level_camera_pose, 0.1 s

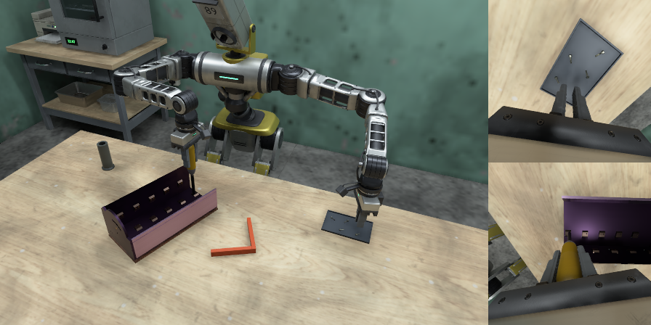R -171 662 950, 0 100 0, -49 0 -87, 31. L 365 786 803, -1 100 0, 6 0 100, 13. Base. Camera 824, 0 58 82, 100 -1 0
R457665488500600500451500413031 L591697451499600500506500600013 B500500500

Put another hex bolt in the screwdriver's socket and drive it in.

R457667488500600500451500413000 L591697449500600500494500600013
